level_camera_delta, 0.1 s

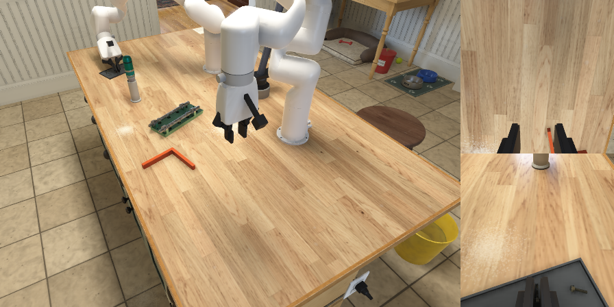R -582 741 1525, 39 66 -64, -85 0 -53, 6. L 16 502 669, -1 100 0, -83 0 -56, 34. Camera 771, 0 66 76, 100 0 0

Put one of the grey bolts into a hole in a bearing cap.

R501498499500500500494 L500500500
